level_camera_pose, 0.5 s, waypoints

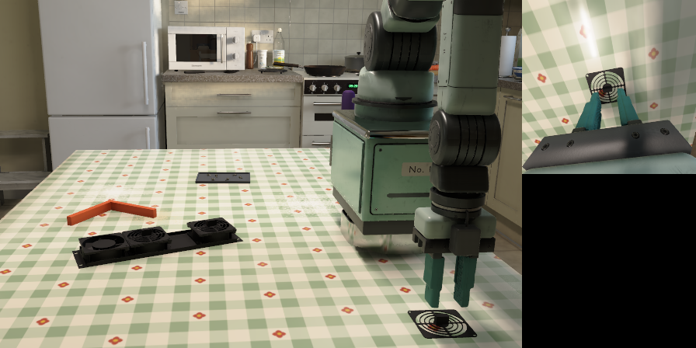R 263 354 695, 0 100 0, 100 0 7, 31. Camera 400, 0 25 97, 100 -1 0
R566588424500600500600500507031

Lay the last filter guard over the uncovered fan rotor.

R565596424
